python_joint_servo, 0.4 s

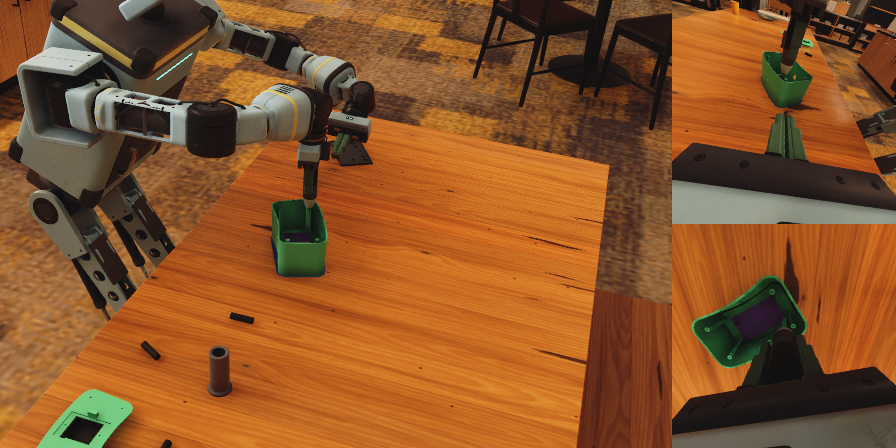R joints 118 10 -100 86 -86 81 -118, 499 4 920, 1 0 -100, -23 97 0, 34. L joints 69 56 -56 87 136 -66 93, 498 217 898, -2 -93 -37, -100 2 1, 2. Torso joints 425. Base. Camera 1042 -1597 1923, -24 80 -55, 95 32 6
right.servo_j([2.064, 0.180, -1.750, 1.497, -1.495, 1.411, -2.068])
right.gripper.move(0.034)
left.servo_j([1.209, 0.974, -0.979, 1.517, 2.372, -1.146, 1.618])
left.gripper.move(0.002)
torso.move(0.425)
base.move(0.000, 0.000, 0.000)

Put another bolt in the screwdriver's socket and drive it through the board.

right.servo_j([2.057, 0.181, -1.754, 1.497, -1.500, 1.402, -2.068])
right.gripper.move(0.000)
left.servo_j([1.191, 0.977, -0.970, 1.538, 2.381, -1.103, 1.619])
left.gripper.move(0.000)
